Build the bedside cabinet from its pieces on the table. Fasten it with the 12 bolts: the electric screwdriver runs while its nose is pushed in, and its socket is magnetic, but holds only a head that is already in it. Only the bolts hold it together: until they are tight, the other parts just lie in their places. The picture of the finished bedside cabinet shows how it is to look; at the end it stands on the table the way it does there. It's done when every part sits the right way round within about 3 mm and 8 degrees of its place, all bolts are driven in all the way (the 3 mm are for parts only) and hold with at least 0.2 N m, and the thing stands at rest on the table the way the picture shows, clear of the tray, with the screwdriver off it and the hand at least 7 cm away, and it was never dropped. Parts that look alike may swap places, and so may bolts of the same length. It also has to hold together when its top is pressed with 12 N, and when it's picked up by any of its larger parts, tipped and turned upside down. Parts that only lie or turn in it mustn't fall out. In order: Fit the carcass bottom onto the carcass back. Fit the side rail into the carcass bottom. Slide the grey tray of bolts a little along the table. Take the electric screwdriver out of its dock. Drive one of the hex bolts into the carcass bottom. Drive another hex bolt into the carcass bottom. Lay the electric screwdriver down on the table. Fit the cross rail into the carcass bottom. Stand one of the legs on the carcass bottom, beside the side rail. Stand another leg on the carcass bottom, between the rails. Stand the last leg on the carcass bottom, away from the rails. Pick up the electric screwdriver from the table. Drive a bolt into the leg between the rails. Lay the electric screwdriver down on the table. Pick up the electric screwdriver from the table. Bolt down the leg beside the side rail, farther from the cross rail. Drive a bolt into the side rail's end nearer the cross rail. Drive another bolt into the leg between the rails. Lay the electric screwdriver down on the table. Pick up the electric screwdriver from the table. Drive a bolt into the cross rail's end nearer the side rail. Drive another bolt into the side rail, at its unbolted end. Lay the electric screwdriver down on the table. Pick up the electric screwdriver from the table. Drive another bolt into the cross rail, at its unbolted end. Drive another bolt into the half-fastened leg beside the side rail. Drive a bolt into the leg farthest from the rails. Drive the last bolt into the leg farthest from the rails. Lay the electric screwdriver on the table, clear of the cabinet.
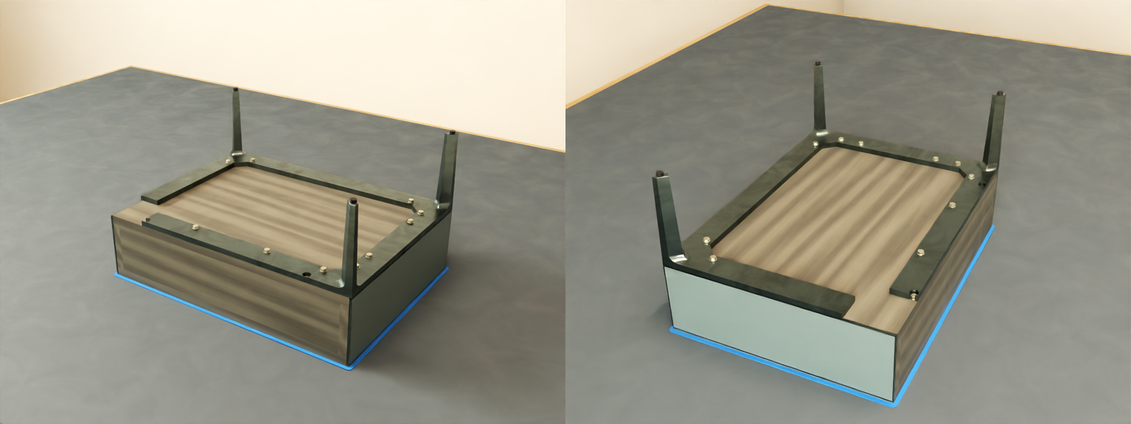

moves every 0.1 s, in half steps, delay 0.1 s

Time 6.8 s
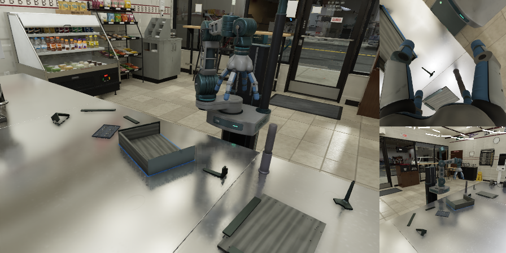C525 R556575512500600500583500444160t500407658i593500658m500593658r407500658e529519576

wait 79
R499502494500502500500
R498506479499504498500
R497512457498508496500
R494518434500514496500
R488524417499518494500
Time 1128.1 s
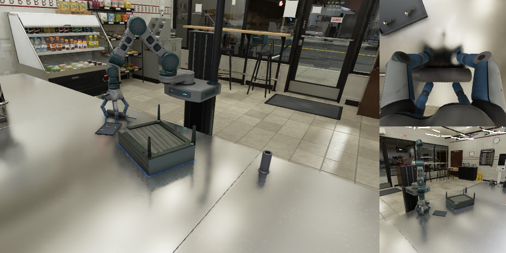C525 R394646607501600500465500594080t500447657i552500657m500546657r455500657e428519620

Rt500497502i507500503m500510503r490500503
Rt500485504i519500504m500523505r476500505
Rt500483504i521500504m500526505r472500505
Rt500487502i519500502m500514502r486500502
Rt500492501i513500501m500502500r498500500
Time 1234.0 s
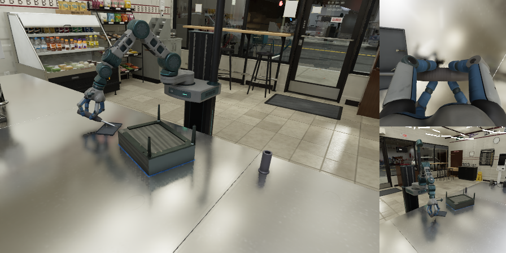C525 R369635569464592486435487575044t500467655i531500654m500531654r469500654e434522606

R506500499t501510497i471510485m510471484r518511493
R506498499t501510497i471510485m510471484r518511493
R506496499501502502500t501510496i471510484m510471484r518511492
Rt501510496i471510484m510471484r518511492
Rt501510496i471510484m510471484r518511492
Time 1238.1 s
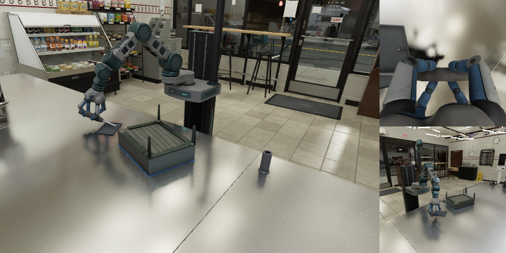C525 R370634569464593499439477576044t500467655i531500654m500531654r469500654e436524601

R501498502481492503500t501510497i471510485m510470484r518511493
R499500503480492501500t501510496i471510484m510470484r518511492
R499500503485494501500t501510496i471510484m510471484r518511492
Rt501510496i471510484m510471484r518511492
Rt501510496i471510484m510471484r518511492
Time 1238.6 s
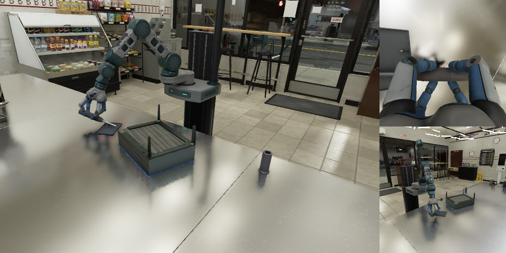C525 R370634569464592483435488575044t500467655i531500654m500531654r469500654e434521607

R502500499t501510497i471510485m510471484r518511492
Rt501510497i471510485m510471484r518511492
Rt501510497i471510485m510471484r518511492
Rt501510496i471510484m510470483r517511492
Rt501510496i471510484m510470483r517511492
Rt501510496i471510484m510471484r517511492
Rt501510496i471510484m510471484r517511492
Rt501510497i471510485m510471484r517511493
Rt501510497i471510485m510471484r517511493
Rt501510497i471510485m510471484r517511493
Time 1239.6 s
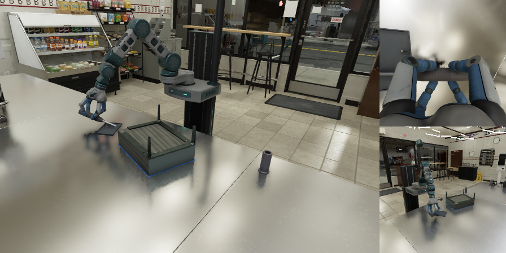C525 R370634569464592482435489575044t500467655i531500654m500531654r469500654e434521607

R498498501t501510497i471510485m510470484r517511493
R496496502t501510496i471510484m510470484r517511492
R492490502t501510496i471510484m510471484r517511492
R490486503500500500500t501510496i471510484m510471484r517511492
R486484503t501510496i471510484m510471484r517511492
R484482504499500498500t501510496i471510484m510471484r518511492
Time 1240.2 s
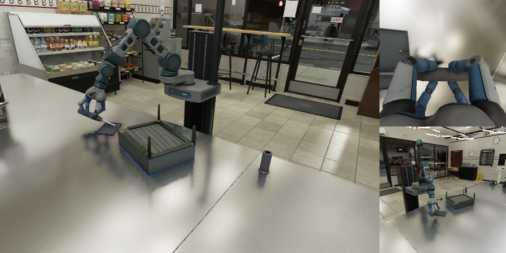C525 R369633569464592482434489575044t500467655i531500654m500531654r469500654e434521608

R481480503498500496500t501510496i471510484m510471484r518511492
R480486501500500496500t501510496i471510484m510471484r518511492
R480490501500500496500t501510496i471510484m510471484r517511492
R487494500t501510497i471510485m510471484r517511493
R492496502499500498500t501510497i471510485m510471484r517511493
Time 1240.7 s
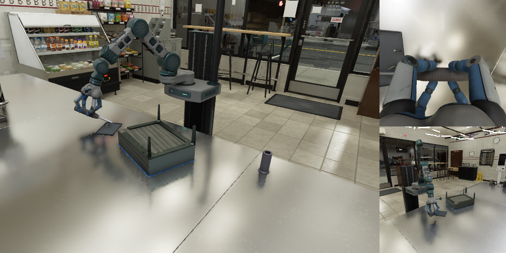C525 R364630570467593482434491575044t500467655i531500654m500531654r469500654e431521610

Rt501510496i471510484m510471484r518511492
Rt501510496i471510484m510471484r518511492
Rt501510496i471510484m510471484r518511492
Rt501510496i471510484m510471484r518511492
Rt501510496i471510484m510471484r518511492
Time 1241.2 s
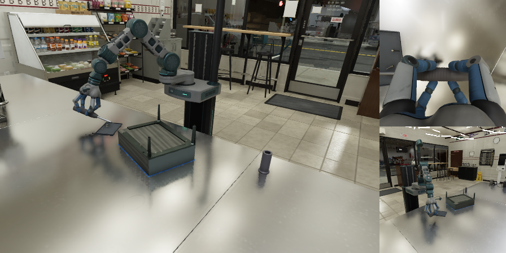C525 R363630570467593482434491575044t500467655i531500654m500531654r469500654e431521610

Rt501510496i471510484m510471484r518511492
Rt501510496i471510484m510471484r518511492
Rt501510496i471510484m510471484r518511492
Rt501510496i471510484m510471484r518511492
Rt501510496i471510485m510471484r518511492
Rt501510496i471510485m510471484r518511492
Rt501510496i471510484m510471484r518511492
Rt501510496i471510484m510471484r518511492
Rt501510496i471510484m510471484r518511492
Rt501510496i471510485m510471484r518511492
Rt501510496i471510485m510471484r518511492
Rt501510496i471510484m510471484r518511492
Rt501510496i471510484m510471484r518511492
Rt501510496i471510484m510471484r518511492
Rt501510496i471510485m510471484r518511492
Rt501510496i471510485m510471484r518511492
Rt501510496i471510484m510471484r518511492
Rt501510496i471510484m510471484r518511492
Rt501510496i471510484m510471484r518511492
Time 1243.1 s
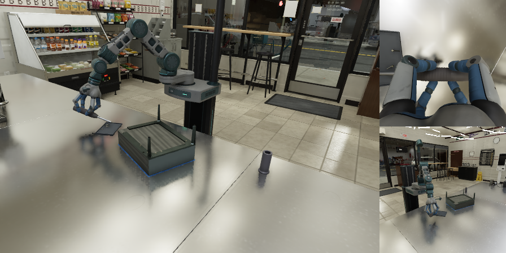C525 R363630570467593482434491575044t500467655i531500654m500531654r469500654e431521610

Rt501510496i471510485m510471484r518511492
Rt501510496i471510485m510471484r518511492
Rt501510496i471510484m510471484r518511492
Rt501510496i471510484m510471484r518511492
Rt501510496i471510484m510471484r518511492
R504496498t501510496i471510485m510471484r518511492
R511492495499496498500t501510496i471510485m510471484r518511492
R521484489497492499500t501510496i471510484m510471484r518511492
R534472483494486501500t501510496i471510484m510471484r518511492
R550460475491482500500t501510496i471510485m510471484r518511492
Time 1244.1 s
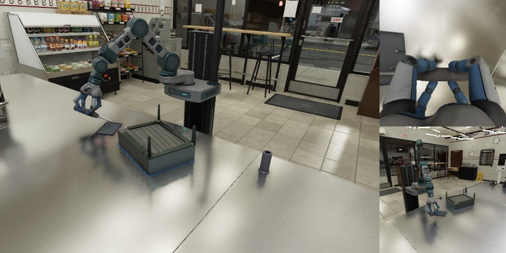C525 R365628568468593480432492573044t500467655i531500654m500531654r469500654e432520611

R566450463488476499500t501510496i471510485m510471484r518511492
R575446454487470500500t501510496i471510485m510471484r518511492
R577446453485468501500t501510496i471510484m510471484r518511492
R576446455484468504500t501510496i471510484m510471484r518511492
R575448458484468504500t501510496i471510485m510471484r518511492
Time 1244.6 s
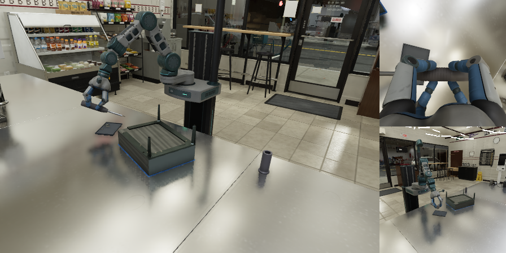C525 R382616558473589463417498556044t500467655i531500654m500531654r469500654e443511615

R575450458484468504500t501510496i471510485m510471484r518511492
R576454455482468504500t501510496i471510485m510471484r518511492
R578456455481468507500t501510496i471510484m510471484r518511492
R580456454481470507500t501510496i471510484m510471484r518511492
R581458451479470508500t501510496i471510485m510471484r518511492
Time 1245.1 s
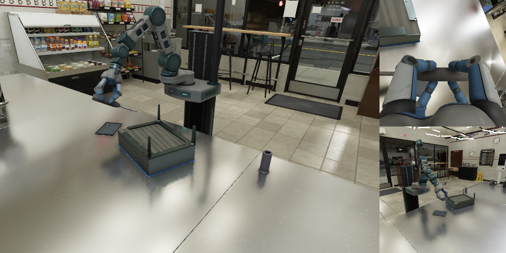C525 R403603545482580443404499529044t500467655i531500654m500531654r469500654e455505620

R582462448479470511500t501510496i471510485m510471484r518511492
R583466447479470511500t501510496i471510485m510471484r518511492
R585466447478470513500t501510496i471510484m510471484r518511492
R586468448478470513500t501510496i471510484m510471484r518511492
R586470448476472514500t501510496i471510485m510471484r518511492
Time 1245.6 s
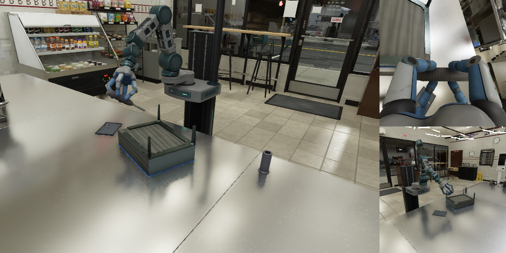C525 R425593530492566425400491503044t500467655i531500654m500531654r469500654e462503621

R586474448476474514500t501510496i471510485m510471484r518511492
R585476451474474515500t501510496i471510485m510471484r518511492
R586476453475476517500t501510496i471510484m510471484r518511492
R586476453475478517500t501510496i471510484m510471484r518511492
R590480451473478518500t501510496i471510485m510471484r518511492
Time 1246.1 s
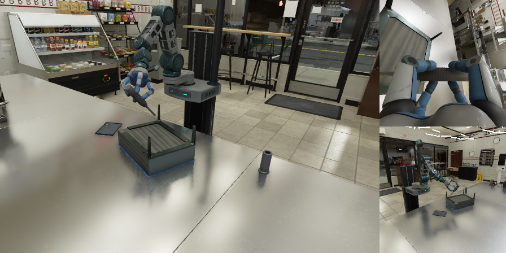C525 R448585516503547412405475483044t500467655i531500654m500531654r469500654e466504616

R587488450471478519500t501510496i471510485m510471484r518511492
R584494449471480519500t501510496i471510484m510471484r518511492
R585494447471482519500t501510496i471510484m510471484r518511492
R587494446471482519500t501510497i471510485m510471484r518511492
R584496445470484520500t501510497i471510485m510471484r518511492
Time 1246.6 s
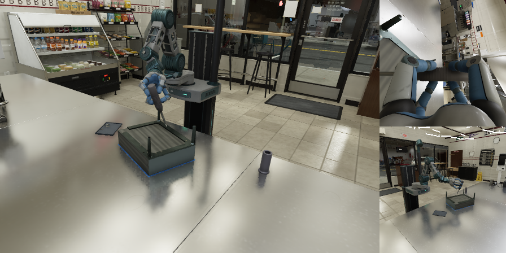C525 R474582499516523404417450474044t500467655i531500654m500531654r469500654e467511598

R580502445470486520500t501510496i471510485m510471484r518511492
R574506452473488518500t501510496i471510485m510471484r518511492
R562508463476490514500t501510496i471510485m510471484r518511492
R547510472481492512500t501510496i471510485m510471484r518511492
R530514480486494507500t501510496i471510485m510471484r518511492
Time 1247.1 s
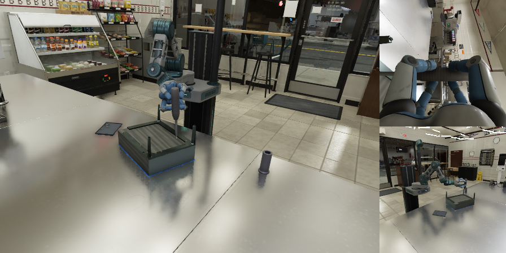C525 R493582487524504403429433480044t500467655i531500654m500531654r469500654e469522584

R518512491t501510496i471510484m510471484r518511492
R508508498496498502500t501510496i471510484m510471484r518511492
Rt501510496i471510484m510471484r518511492
R500498500500500500500t501510497i471510485m510471484r518511492
R500498500t501510497i471510485m510471484r518511492
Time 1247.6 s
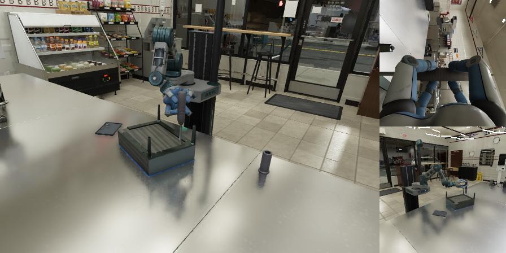C525 R497585484526499404432429482044t500467655i531500654m500531654r469500654e470529578

Rt501510497i471510485m510471484r518511492
Rt501510496i471510485m510471484r518511492
Rt501510496i471510485m510471484r518511492
Rt501510496i471510485m510471484r518511492
Rt501510496i471510485m510471484r518511492
Rt501510496i471510485m510471484r518511492
Rt501510496i471510484m510471484r518511492
Rt501510496i471510484m510471484r518511492
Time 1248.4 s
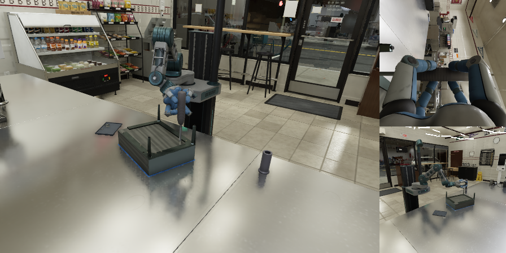C525 R498585484526499404432429482044t500467655i531500654m500531654r469500654e470528578

Rt501510496i471510484m510471484r518511492
Rt501510497i471510485m510471484r518511492
R501500502t501510497i471510485m510471484r518511492
R499502503t501510496i471510484m510471484r518511492
R499504503t501510496i471510485m510471484r518511492
R500506500t501510496i471510485m510471484r518511492
R500506500t501510496i471510485m510471484r518511492
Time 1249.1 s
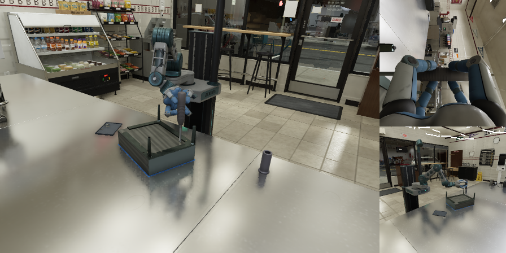C525 R498586485526499404432429482044t500467655i531500654m500531654r469500654e469529578

R501506502t501510496i471510484m510471484r518511492
R499504503t501510496i471510484m510471484r518511492
R499506503t501510497i471510485m510471484r518511492
R498508501t501510497i471510485m510471484r518511492
R500498500t501510497i471510485m510471484r518511493
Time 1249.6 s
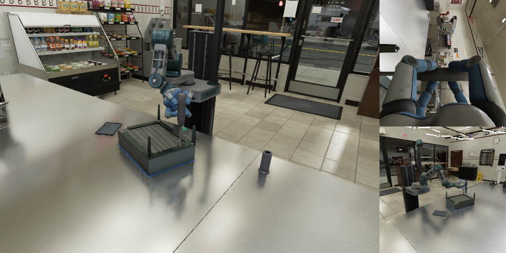C525 R498587485526498404432429483044t500467655i531500654m500531654r469500654e469531577

Rt501510496i471510485m510471484r517511492
Rt501510496i471510485m510471484r518511492
Rt501510496i471510485m510471484r518511492
Rt501510496i471510485m510471484r518511492
Rt501510496i471510485m510471484r518511492
Rt501510496i471510484m510471484r518511492
R498500501t501510496i471510484m510471484r518511492
R498504501t501510496i471510484m510471484r518511492
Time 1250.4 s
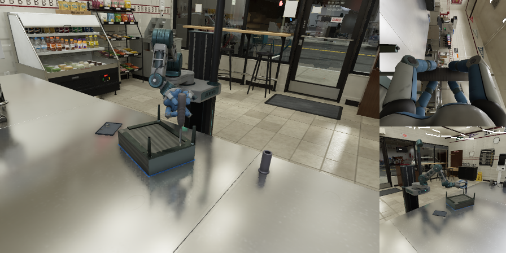C525 R498587485526499404432429482044t500467655i531500654m500531654r469500654e469531577

R497506499t501510496i471510485m510471484r518511492
R499508498t501510497i471510485m510471484r518511492
R500506500t501510496i471510484m510471484r518511492
R500506500t501510496i471510484m510471484r518511492
R501506502t501510496i471510485m510471484r518511492
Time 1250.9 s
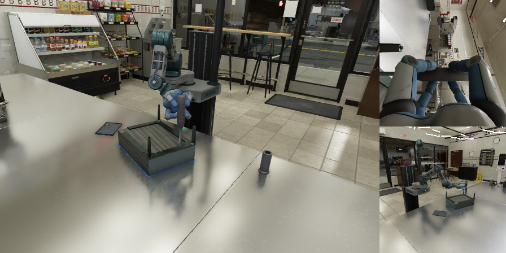C525 R497589485526499404432429482044t500467655i531500654m500531654r469500654e468533576

R502508504t501510497i471510485m510471484r518511492
R502508504t501510497i471510485m510471484r518511492
R499508503t501510497i471510485m510471484r518511492
Rt501510496i471510484m510471484r518511492
R496506502t501510496i471510484m510471484r518511492
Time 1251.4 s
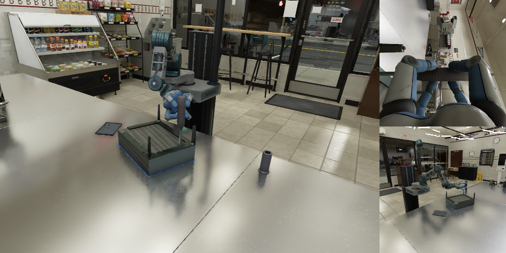C525 R498590485526498404432429483044t500467655i531500654m500531654r469500654e468534576

R496506500t501510496i471510485m510471484r518511492
R496506497t501510496i471510485m510471484r517511492
R498506496t501510496i471510484m510471484r517511492
R500506496t501510496i470510484m510471484r517511492
R503506496t501510497i470510485m510471484r517511493
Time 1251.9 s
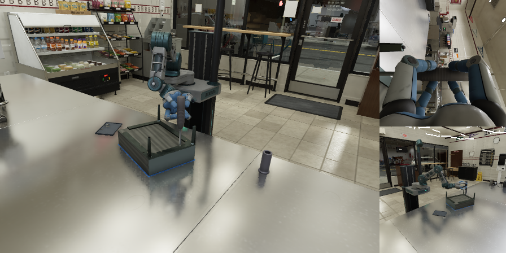C525 R497590485526498404432429482044t500467655i531500654m500531654r469500654e468534576

R504506500t501510497i471510485m510471484r517511493
Rt501510497i471510485m510470484r517511493
R499506503t501510496i470510484m510469483r517511493
Rt501510496i470510484m510470483r517511492
Rt501510496i470510484m510471484r517511492
